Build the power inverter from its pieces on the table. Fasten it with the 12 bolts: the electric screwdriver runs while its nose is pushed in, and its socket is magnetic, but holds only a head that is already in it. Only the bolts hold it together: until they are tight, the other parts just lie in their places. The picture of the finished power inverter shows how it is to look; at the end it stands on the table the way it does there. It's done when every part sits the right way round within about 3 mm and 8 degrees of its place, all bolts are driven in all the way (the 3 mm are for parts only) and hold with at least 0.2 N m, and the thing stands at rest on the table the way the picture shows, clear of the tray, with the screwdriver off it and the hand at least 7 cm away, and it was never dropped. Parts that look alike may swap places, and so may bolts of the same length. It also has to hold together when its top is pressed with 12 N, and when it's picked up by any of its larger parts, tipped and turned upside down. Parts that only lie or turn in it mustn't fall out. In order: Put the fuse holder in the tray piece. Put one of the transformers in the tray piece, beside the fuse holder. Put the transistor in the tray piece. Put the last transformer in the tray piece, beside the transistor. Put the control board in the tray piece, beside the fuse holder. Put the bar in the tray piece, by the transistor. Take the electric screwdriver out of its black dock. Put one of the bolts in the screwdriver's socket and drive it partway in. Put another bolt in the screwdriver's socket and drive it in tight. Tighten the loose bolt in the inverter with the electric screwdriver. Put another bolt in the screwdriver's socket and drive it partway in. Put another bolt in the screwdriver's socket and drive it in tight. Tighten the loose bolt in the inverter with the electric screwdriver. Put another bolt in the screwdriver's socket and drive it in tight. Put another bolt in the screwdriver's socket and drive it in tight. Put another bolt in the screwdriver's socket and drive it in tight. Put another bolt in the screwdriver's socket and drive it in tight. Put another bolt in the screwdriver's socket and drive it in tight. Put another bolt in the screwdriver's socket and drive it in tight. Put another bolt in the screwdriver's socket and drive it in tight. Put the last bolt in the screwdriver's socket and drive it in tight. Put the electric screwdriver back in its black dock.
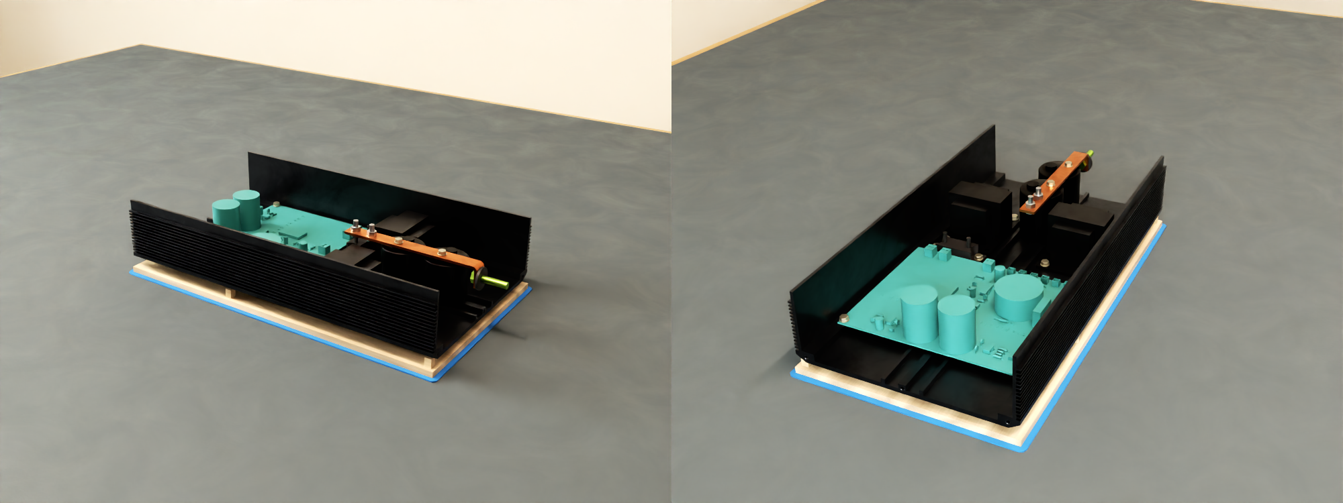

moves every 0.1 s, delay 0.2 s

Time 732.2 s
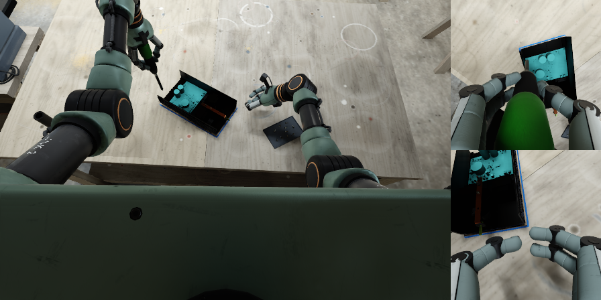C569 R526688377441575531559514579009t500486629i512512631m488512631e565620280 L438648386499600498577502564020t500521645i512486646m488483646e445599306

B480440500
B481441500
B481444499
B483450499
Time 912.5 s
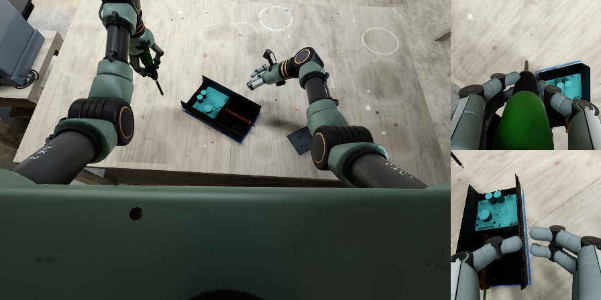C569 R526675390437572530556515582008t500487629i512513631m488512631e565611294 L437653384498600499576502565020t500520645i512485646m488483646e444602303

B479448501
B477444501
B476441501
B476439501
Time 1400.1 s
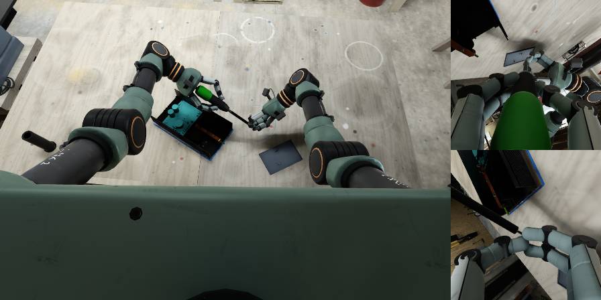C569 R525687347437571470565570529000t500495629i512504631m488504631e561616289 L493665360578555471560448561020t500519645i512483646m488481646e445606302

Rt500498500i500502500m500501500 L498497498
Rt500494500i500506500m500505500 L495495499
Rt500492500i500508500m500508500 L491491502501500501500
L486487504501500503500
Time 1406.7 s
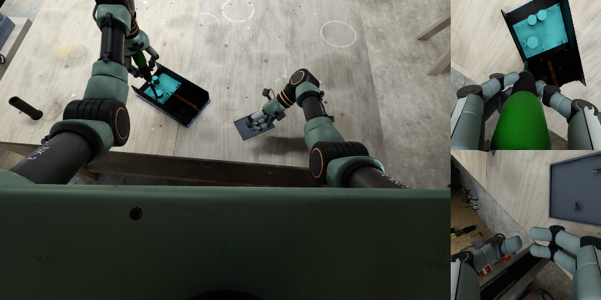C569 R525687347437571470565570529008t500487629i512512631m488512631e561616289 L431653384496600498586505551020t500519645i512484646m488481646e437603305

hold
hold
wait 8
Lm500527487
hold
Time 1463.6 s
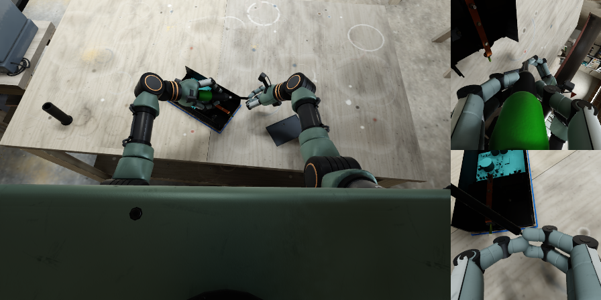C569 R524687377443576531559511580000t500495628i512504630m488503630e559621282 L492665367578555529538421548020t500519645i512484646m488481646e445626269

R499498498
R500498498
hold
R500497499
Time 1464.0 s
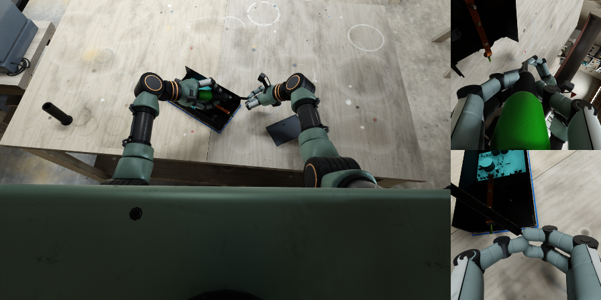C569 R524687377443576531559511580000t500495628i512505630m488503630e558621281 L492665367578555529538421548020t500519645i512484646m488481646e445627269

hold
R500497499
hold
hold
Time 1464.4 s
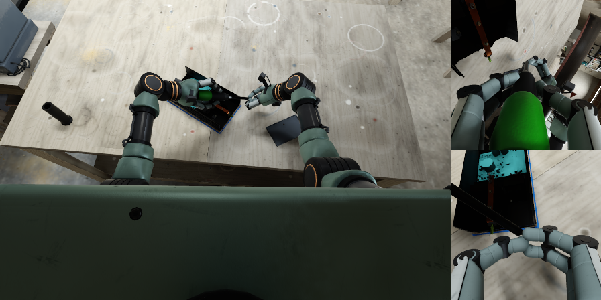C569 R524687377443576531559511580000t500495628i512505630m488503630e558621281 L492665367578555529538421548020t500519645i512484646m488481646e445627269

hold
R499499499
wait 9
R500499499
R501500499t500501500i500499500
R502500499m500499500
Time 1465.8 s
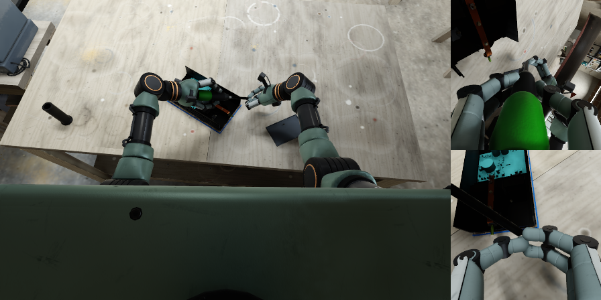C569 R524687377443576531559511580000t500495628i512505630m488503630e558621282 L492665367578555530538421548020t500519645i512484646m488481646e445627269

R502500499t500501500
R502500500t500501500
R502501500m500499500
R502500499t500501500
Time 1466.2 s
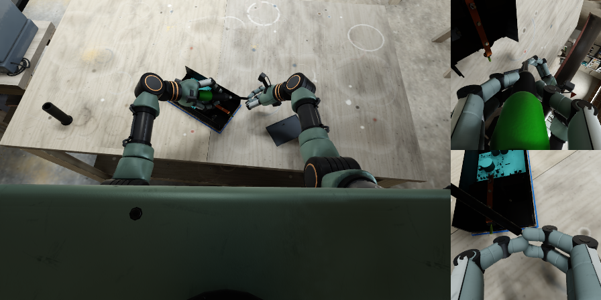C569 R524687378443576531559511580000t500494629i512504630m488504630e559621282 L492666367578555529538421548020t500519645i512484646m488481646e445627269

Rt500500499
Rt500499500
hold
Rm500500499
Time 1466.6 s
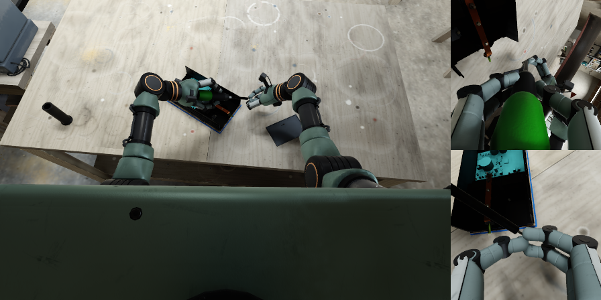C569 R525688378443576531559511580000t500494629i512504630m488504631e559621282 L492665367578555529538421548020t500519645i512484646m488481646e445626269

Rt500501500i500501500
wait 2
R500500499
Rm500499500
R500498499
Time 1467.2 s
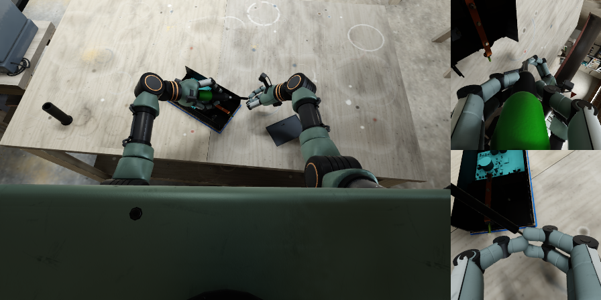C569 R525688378443576531559511580000t500494629i512505630m488504630e559621282 L492665367578555529538421548020t500519645i512484646m488481646e445626269

hold
R500499498i500499500
hold
hold
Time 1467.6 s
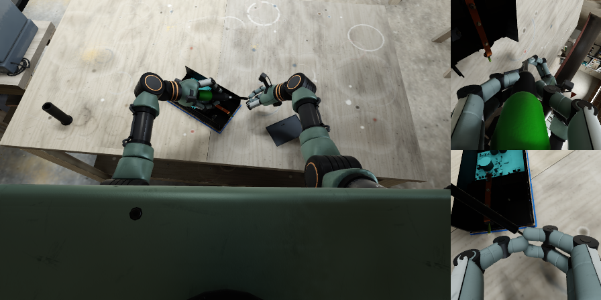C569 R525688378443576531559511580000t500494629i512505630m488504631e559621282 L492665367578555529538421548020t500519645i512484646m488481646e445626269

R500498499
hold
R500499499
Rt500499500i500501500m500501500 L499497498
Rt500496500i500505500m500504500 L497496497
Rt500493500i500507500m500508500 L492493497499501501500
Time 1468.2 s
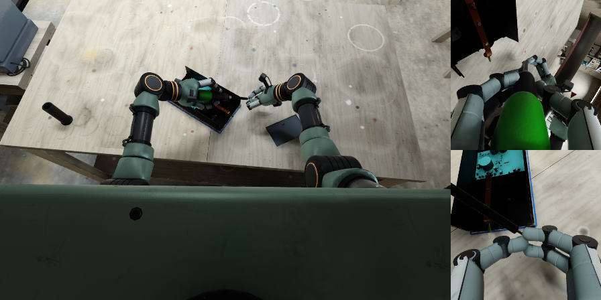C569 R525688378443576531559511580000t500494629i512504630m488504631e559621282 L492665367578555529538421548020t500519645i512484646m488481646e445627269

Rt500493500i500507500 L488489497499501502500
Rm500505500 L482482500499502506500
L475477504498503511500
L467472510498504517500
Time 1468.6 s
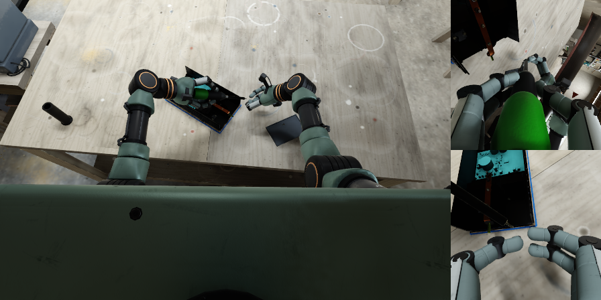C569 R525688378443576531559511580007t500487629i512512630m488511631e559621282 L487661366576559527542424549020t500519645i512484646m488481646e442626270

L463472513497505521500
L461476515495505522500
L462481515494504523500
L461485515494502524500
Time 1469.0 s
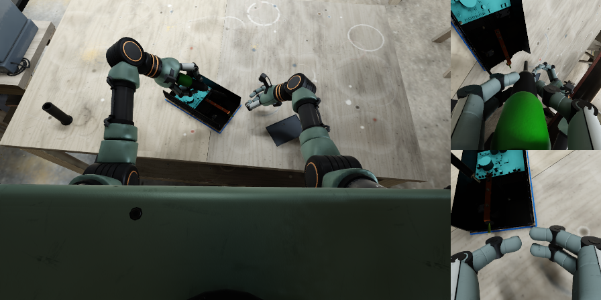C569 R525688378443576531559511580009t500486629i512512630m488512631e559621282 L471651371558579519565441549020t500519645i512484646m488481646e438621281

L461488515494501524500m500528486
L460494515493500524500
L460501515493499524500t500470485
L462506514493499522500i500522490
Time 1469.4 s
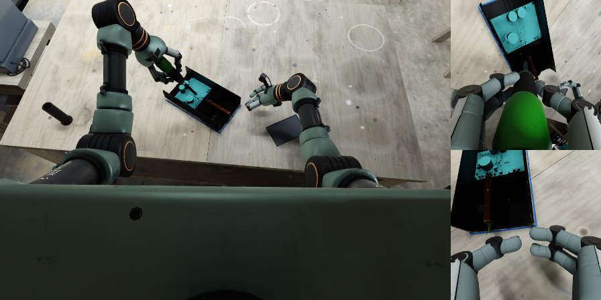C569 R525688378443576531559511580009t500486629i512512630m488512631e559621282 L453648378527596509581472552020t500519645i512484646m488481646e438612295

L468509512494498519500
L477508508496498515500
L486506505497499509500
R500498498 L494503502499499505500
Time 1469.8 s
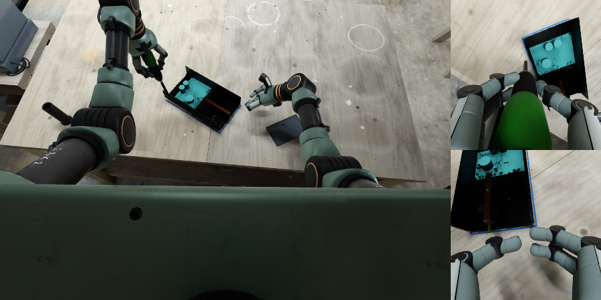C569 R525688378443576531559511580009t500486629i512512630m488512631e559621282 L438651383500600500583500555020t500519645i512484646m488481645e440604303

hold
hold
hold
hold
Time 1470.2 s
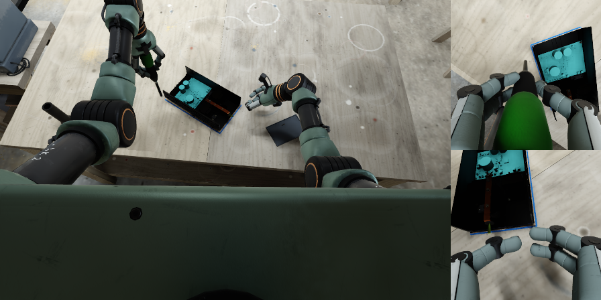C569 R525688378443576531559511580009t500486629i512512630m488512631e559621282 L437653384496600499583504556020t500519645i512484646m488481645e440603304

B500499500
B502492500
B505479500
B508465501
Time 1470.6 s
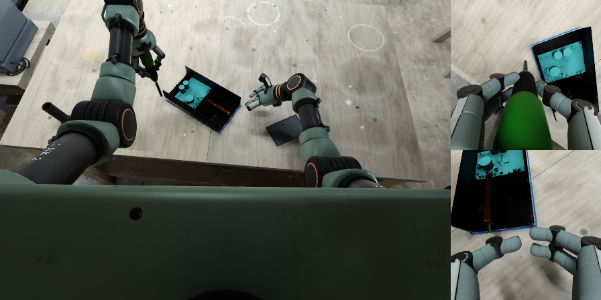C569 R525688378443576531559511580009t500486629i512512630m488512631e560621282 L437653384496600500583504556020t500519645i512484646m488481645e441603305

B510454501
B512446500
B512443500
B512445501
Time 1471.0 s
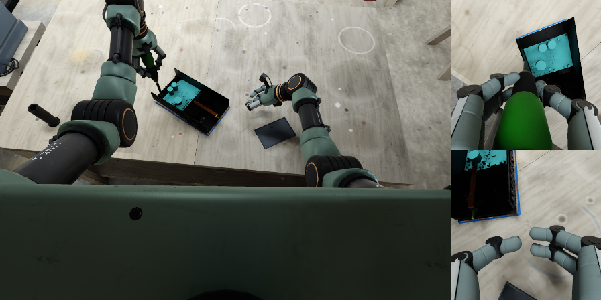C569 R526688378443576531559511580009t500486629i512512630m488512631e560621282 L437653384496600499583504556020t500519645i512484646m488481645e441603305

B511452501
B509462500
B505476500
hold
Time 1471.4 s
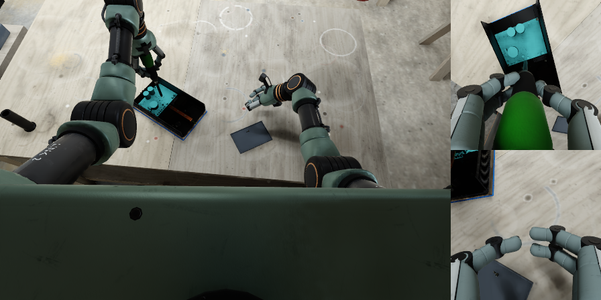C569 R524688377443576531559511580009t500486629i512512630m488512631e557621282 L436653384495600499583504556020t500519645i512484646m488481645e439603304

hold
hold
L498498498
hold
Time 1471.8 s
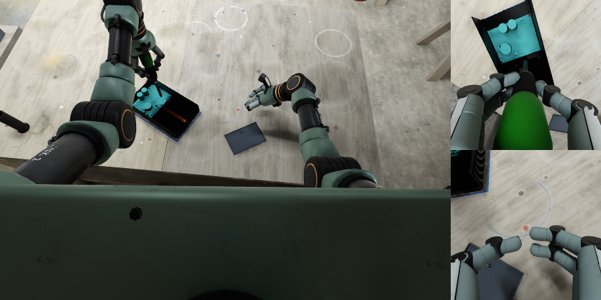C569 R525688377443576531559511580009t500486629i512512630m488512631e559621282 L436653384496600499583504556020t500519645i512484646m488481645e441603304

hold
hold
hold
hold
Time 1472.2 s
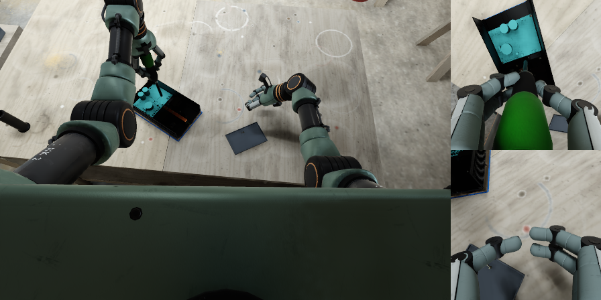C569 R525688378443576531559511580009t500486629i512512630m488512631e558621282 L436653384495600499583504556020t500519645i512484646m488481645e440603304

hold
hold
hold
hold
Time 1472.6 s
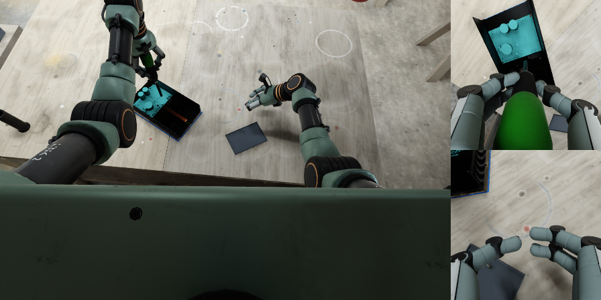C569 R525688378443576531559511580009t500486629i512512630m488512631e559621282 L437653384496600499583504556020t500519645i512484646m488481645e441603304

hold
hold
Lt500470484
hold
hold
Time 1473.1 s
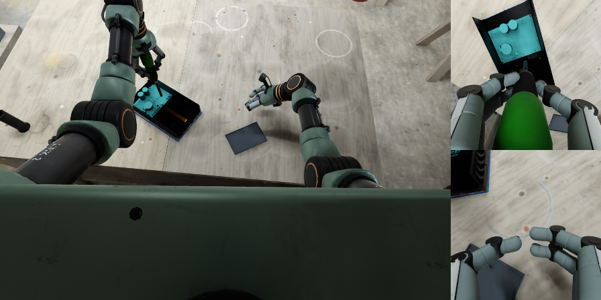C569 R525688378443576531559511580009t500486629i512512630m488512631e559621282 L437653384496600499583504556020t500519645i512484646m488481645e440603304

hold
hold
hold
hold
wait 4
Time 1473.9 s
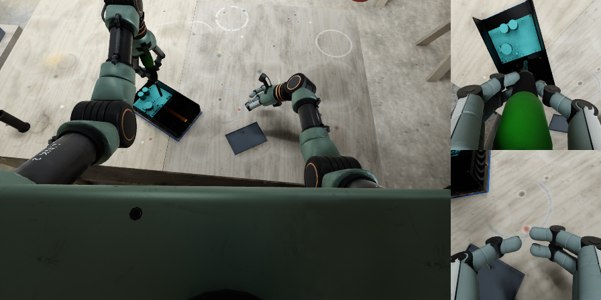C569 R525688378443576531559511580009t500486629i512512630m488512631e559621282 L437653384496600499583504556020t500519645i512484646m488481645e440603304

hold
hold
hold
hold
hold
hold
Li500521491
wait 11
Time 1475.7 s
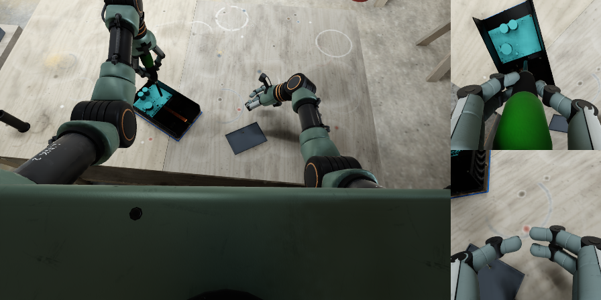C569 R525688378443576531559511580009t500486629i512512630m488512631e559621282 L437653384496600499583504556020t500519645i512484646m488481645e440603304

hold
hold
hold
hold
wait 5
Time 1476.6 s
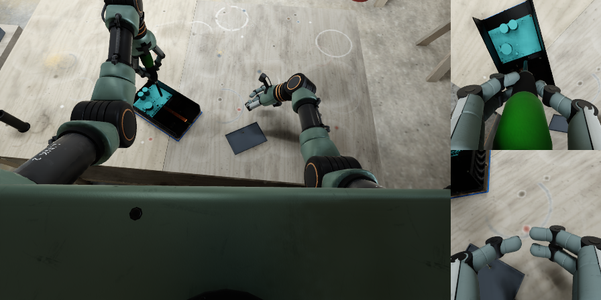C569 R525688378443576531559511580009t500486629i512512630m488512631e559621282 L437653384496600499583504556020t500519645i512484646m488481645e440603304

hold
Lt500469484
hold
hold
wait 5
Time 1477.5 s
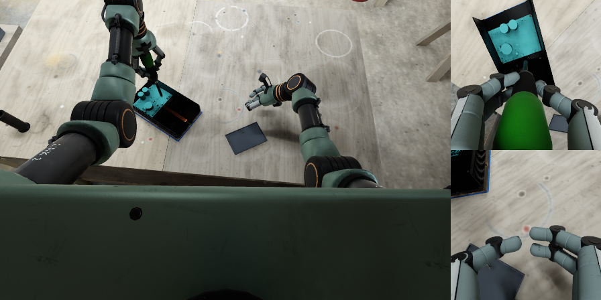C569 R525688378443576531559511580009t500486629i512512630m488512631e559621282 L437653384496600499583504556020t500519645i512484646m488481645e440603304

hold
hold
hold
hold
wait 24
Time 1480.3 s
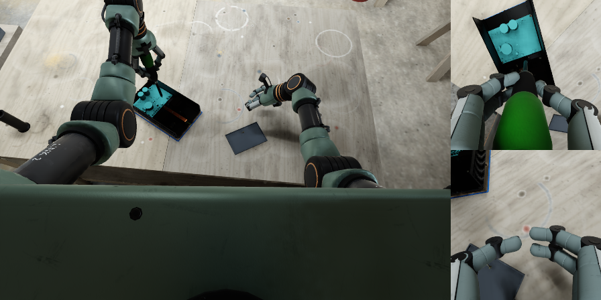C569 R525688378443576531559511580009t500486629i512512630m488512631e559621282 L437653384496600499583504556020t500519645i512484646m488481645e440603304

Lm500527487
hold
hold
hold
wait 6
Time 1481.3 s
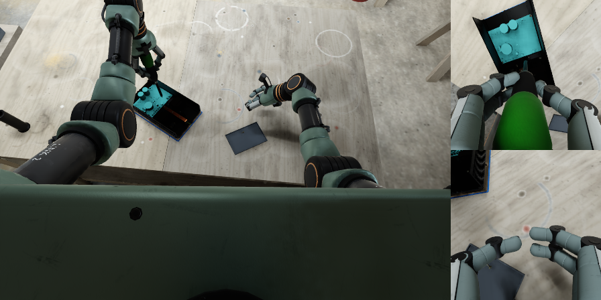C569 R525688378443576531559511580009t500486629i512512630m488512631e559621282 L437653384496600499583504556020t500519645i512484646m488481646e440603304

hold
hold
hold
Lt500469483
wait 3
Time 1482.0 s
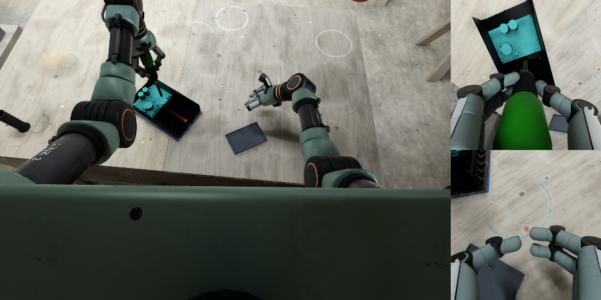C569 R525688378443576531559511580009t500486629i512512630m488512631e559621282 L437653384496600499583504556020t500519645i512484646m488481646e440603304

hold
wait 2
Li500521492
hold
hold
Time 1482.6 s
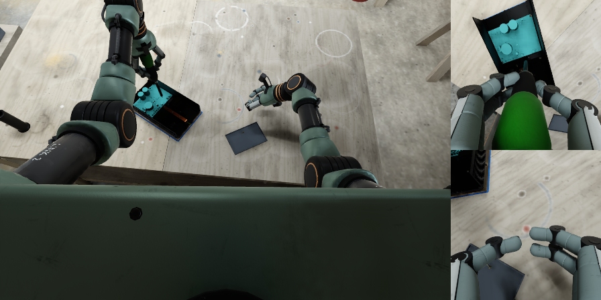C569 R525688378443576531559511580009t500486629i512512630m488512631e559621282 L437653384496600499583504556020t500519645i512484646m488481646e440603304

L501500499i500521491m500528487
L501503499
L501508499500500499500
L500515500501500498500
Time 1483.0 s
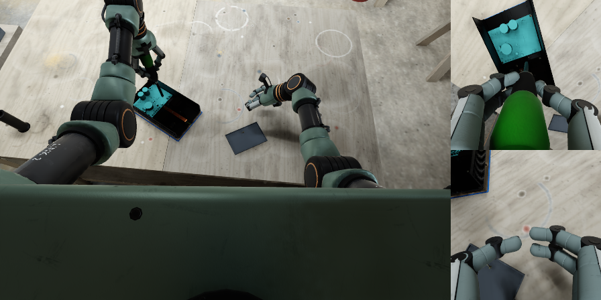C569 R525688378443576531559511580009t500486629i512512630m488512631e559621282 L437654384496600499583504556020t500519645i512484646m488481646e440603304

L500519500
L500519499501500499500
L501515499
L500511499
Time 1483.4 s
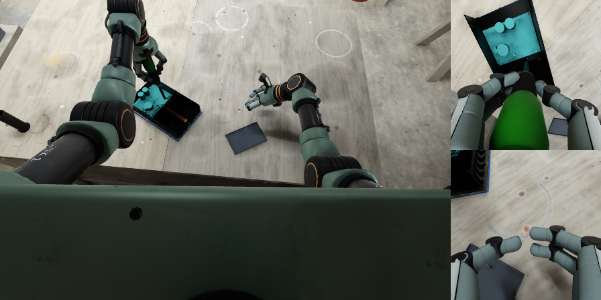C569 R525688378443576531559511580009t500486629i512512630m488512631e559621282 L437661385498600500583502556020t500519645i512484646m488481646e440603304

L501506499
L501502498
hold
L500498499
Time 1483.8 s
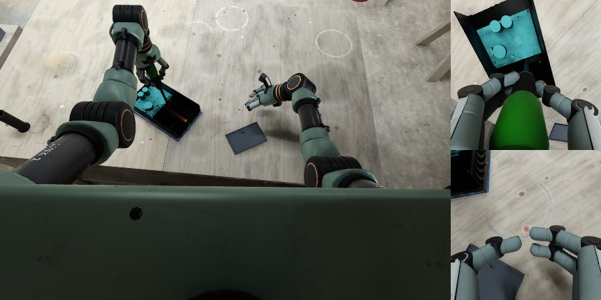C569 R525688378443576531559511580009t500486629i512512630m488512631e559621282 L437666385498600500583501556020t500519645i512484646m488481646e440603304

L500498499
hold
hold
hold
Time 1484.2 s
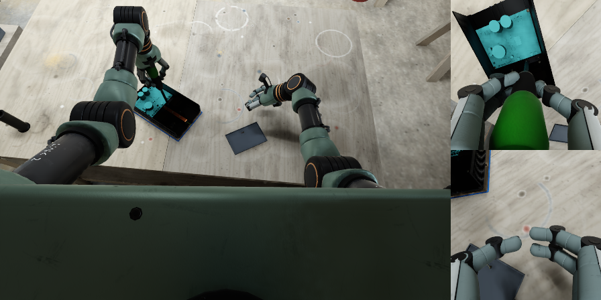C569 R525688378443576531559511580009t500486629i512512630m488512631e559621282 L437667385498600500583501556020t500519645i512484646m488481646e440603304

hold
hold
hold
hold
hold
hold
hold
hold
hold
hold
Li500522490
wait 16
L499498499
hold
L499499499
L500500498
hold
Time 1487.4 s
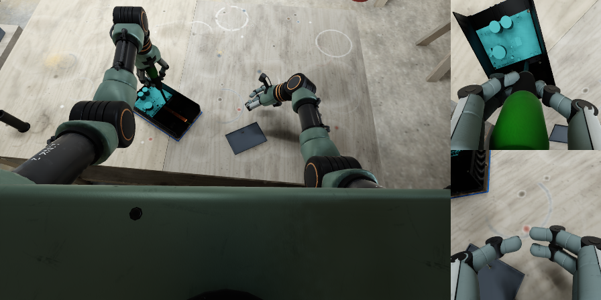C569 R525688378443576531559511580009t500486629i512512630m488512631e559621282 L437667385498600500583501556020t500519645i512484646m488481646e440603304

hold
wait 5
L501499499
hold
hold
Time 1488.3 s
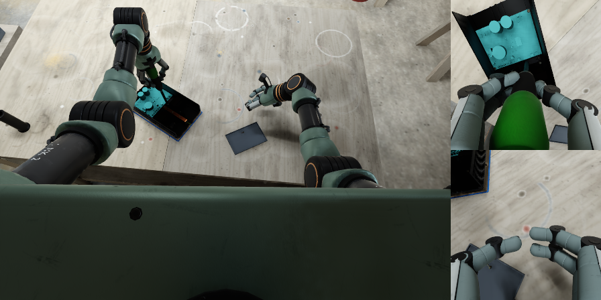C569 R525688378443576531559511580009t500486629i512512630m488512631e559621282 L436668385498600500583501556020t500519645i512484646m488481646e440603304

Lm500527487
L500498498
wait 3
L500500498
L499502498
